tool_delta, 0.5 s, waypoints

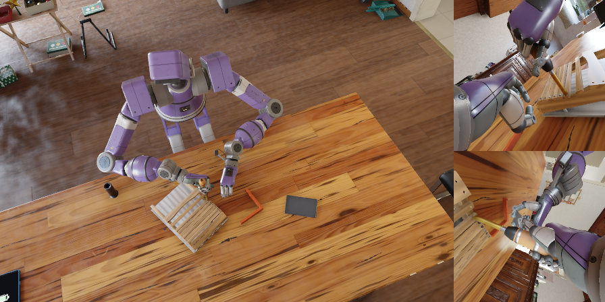R -179 1438 673, 46 37 -81, 86 5 51, 0, tips 67 95 78, 21 32 76, 5 29 62, -11 28 53. L -116 1532 729, -8 89 -45, 16 45 88, 2, tips 18 -34 106, 18 -60 108, 7 -43 74, -10 -40 66. Base. Camera 2397, -6 84 53, 100 7 0

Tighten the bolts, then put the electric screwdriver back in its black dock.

R503499503501500500500t497501501i500500495m501502497r500502497 L500500500500500499501t500500500i500500500m500500500r500500500 B500500500
